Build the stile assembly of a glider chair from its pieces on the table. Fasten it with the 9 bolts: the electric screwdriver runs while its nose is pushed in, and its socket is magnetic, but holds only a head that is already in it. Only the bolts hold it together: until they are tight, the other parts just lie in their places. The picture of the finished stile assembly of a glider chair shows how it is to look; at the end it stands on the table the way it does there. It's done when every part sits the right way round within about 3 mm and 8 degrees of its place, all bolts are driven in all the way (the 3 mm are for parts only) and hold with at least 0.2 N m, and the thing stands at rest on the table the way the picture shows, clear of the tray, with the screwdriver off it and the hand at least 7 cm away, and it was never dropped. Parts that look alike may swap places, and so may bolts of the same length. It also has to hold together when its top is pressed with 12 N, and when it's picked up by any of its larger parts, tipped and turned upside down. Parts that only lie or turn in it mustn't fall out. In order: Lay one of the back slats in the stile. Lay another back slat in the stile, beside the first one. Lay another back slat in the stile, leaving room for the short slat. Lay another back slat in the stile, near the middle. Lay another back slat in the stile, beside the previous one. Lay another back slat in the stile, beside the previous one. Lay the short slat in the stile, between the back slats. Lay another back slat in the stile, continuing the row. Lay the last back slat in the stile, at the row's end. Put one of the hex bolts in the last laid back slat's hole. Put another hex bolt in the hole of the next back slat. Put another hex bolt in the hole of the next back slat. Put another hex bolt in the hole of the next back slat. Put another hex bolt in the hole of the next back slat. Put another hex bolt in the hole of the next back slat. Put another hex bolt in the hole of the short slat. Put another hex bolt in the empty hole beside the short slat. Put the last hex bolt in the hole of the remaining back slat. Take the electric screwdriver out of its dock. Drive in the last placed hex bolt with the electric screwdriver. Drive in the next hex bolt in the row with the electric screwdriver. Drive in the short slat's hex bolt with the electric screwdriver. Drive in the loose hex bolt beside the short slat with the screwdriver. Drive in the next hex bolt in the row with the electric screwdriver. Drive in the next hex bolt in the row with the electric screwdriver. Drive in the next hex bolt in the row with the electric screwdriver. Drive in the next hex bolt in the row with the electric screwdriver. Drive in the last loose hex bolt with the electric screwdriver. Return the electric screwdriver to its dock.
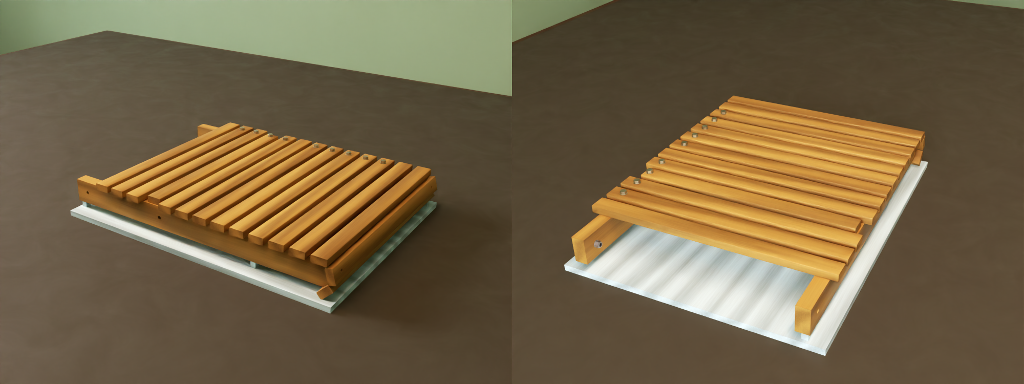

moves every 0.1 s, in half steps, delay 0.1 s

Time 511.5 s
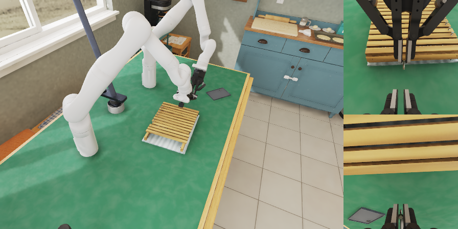C542 R533703501522584549408501540006e470575441 L544705518473574439407497537008e538580599

R422494422476498509500 L551506541539478520500e497466382
R419492425474496510500 L555504540540476517500e498474377
R422490426474496510500 L554504538540476515500e502488382
R423490428476498511500 L552506536540476515500
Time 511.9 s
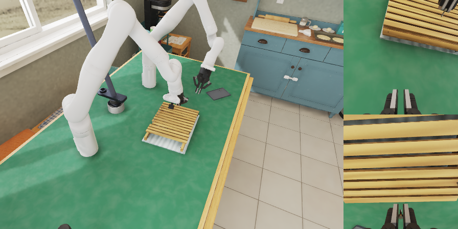C542 R517701485516592536407502538006e457567442 L554706527471584454405477519008e537573579

R422492426476498511500 L552508538539476513500e511510413
R425496428474498510500 L550508539541476513500
R425498428474496510500 L552504538542474510500
R425498428476496511500 L555506540543472508500
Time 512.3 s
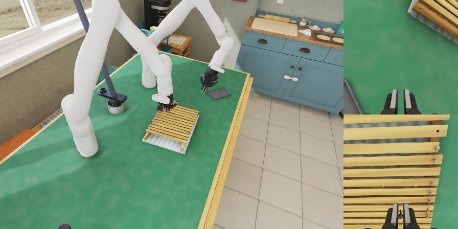C542 R501699470510597521407502536006e444561444 L565707535468591473406465494008e539575561

R427496429476498511500 L558508543543472508500
R432506436478498510500 L561510544545470507500
R440518445481498507500 L561510546548468504500
R462528465487498505500 L561510546549468501500e531558427
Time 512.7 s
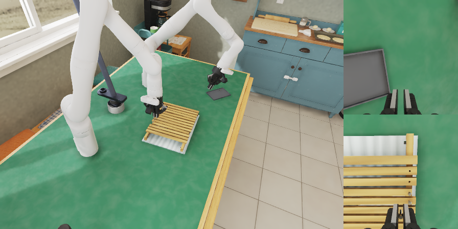C542 R486699456503600506406501534006e436558444 L577708544467594494413467463008e544581549

R484532487 L565510549551468499500
R499526498 L567514550552466496500
L567520548553466493500
L547528536538476494500
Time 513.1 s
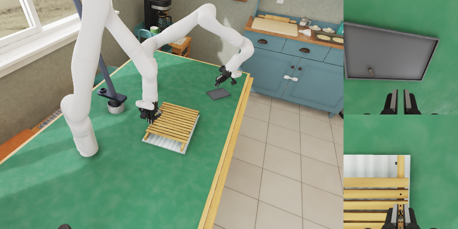C542 R481705451501600500406501533006e438559447 L591709553466592519426486435008e551595535

R500500500 L521532518520490497500
L507524508
hold
hold
